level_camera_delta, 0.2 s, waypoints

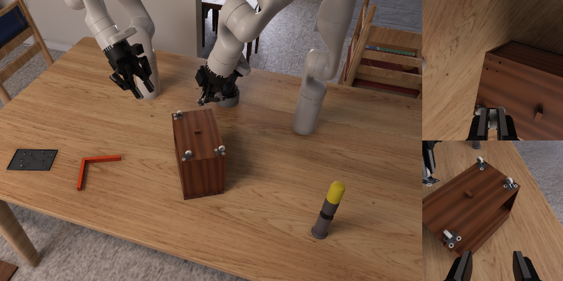R -199 656 860, 51 75 -41, -58 -5 -81, 40. L -10 676 854, -26 92 28, 39 36 -84, 8. Camera 967, 0 71 70, 100 -1 0

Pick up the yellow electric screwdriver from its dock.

R455520500504496508469 L505519525480514487498
